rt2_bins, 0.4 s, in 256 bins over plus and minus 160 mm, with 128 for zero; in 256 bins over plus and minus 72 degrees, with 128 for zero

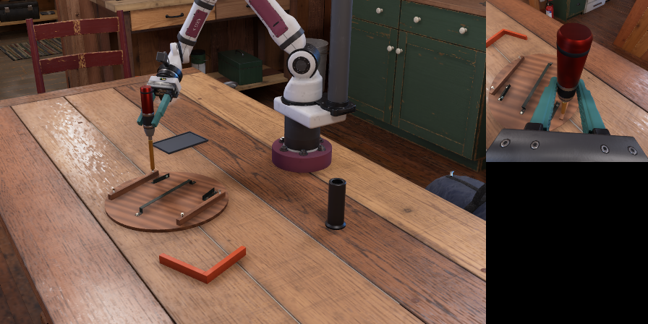R 413 -107 931, 66 54 -52, 64 -77 0, 30. Camera 964 1347 1509, -45 -79 -41, -86 50 -2

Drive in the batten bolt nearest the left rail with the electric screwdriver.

0 128 128 124 128 128 128 255
